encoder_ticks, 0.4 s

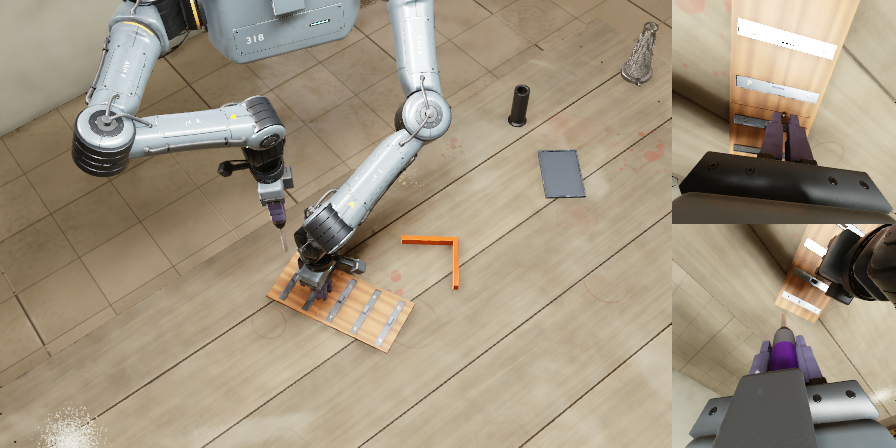R joints 94 28 -115 132 -70 -13 111, 292 -116 216, 0 1 -100, 99 -17 0, 34. L joints 56 -3 -88 60 -74 -31 14, 422 -64 50, 0 -1 -100, 72 -69 1, 11. Torso joints 672. Base. Camera 1318 -188 1563, -57 11 -81, 28 96 -7
3112,2363,741,3553,1256,1900,3313,34,2683,2018,1050,2733,1207,1695,2203,11,672,0,0,2048

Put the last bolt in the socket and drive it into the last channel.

3113,2363,742,3554,1255,1902,3315,0,2672,2001,1038,2689,1231,1699,2184,11,672,0,0,2048
